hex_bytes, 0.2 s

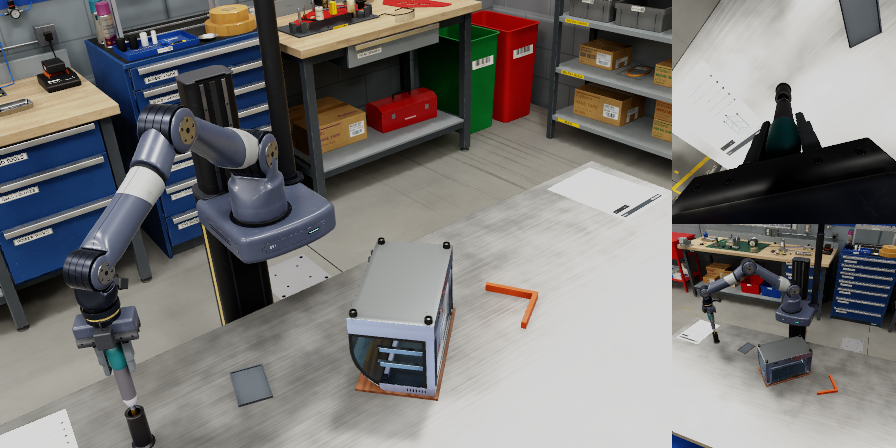R -495 876 1039, 0 100 0, 99 0 15, 35. Base. Camera 1088, -4 50 87, 100 9 0

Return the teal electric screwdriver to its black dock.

8007FE8D4800800800FF3800800800
